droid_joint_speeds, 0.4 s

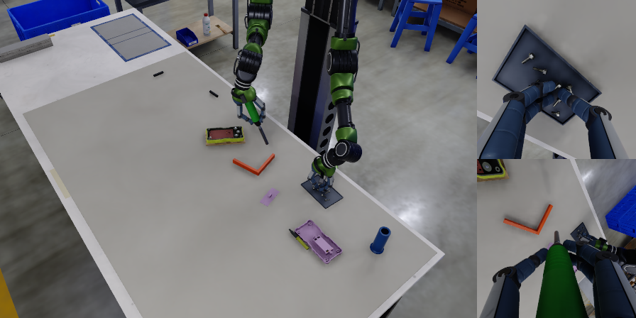R joints -45 30 67 -15 -85 -95, 488 226 1005, -21 39 -90, -75 52 40, 21, tips 0 -20 145, 12 18 146, -12 19 147. L joints 53 14 51 37 -83 58, 373 502 780, 0 0 -100, 53 -85 -1, 4, tips 0 11 146, 12 -10 147, -12 -10 147. Torso joints 796. Base. Camera 1236 1101 1995, -42 -55 -73, -80 61 0

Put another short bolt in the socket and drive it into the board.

[0.00, 0.00, 0.00, 0.00, 0.00, 0.00, 0.95, 0.000, 0.000, 0.000, 0.000, 0.000, 0.000, 0.000, 0.000, 0.000, 0.00, 0.00, 0.00, 0.00, 0.00, 0.00, 1.00, 0.000, -0.017, -0.007, 0.000, 0.014, -0.005, 0.000, 0.012, -0.005, 0.000, 0.000, 0.000, 0.000]
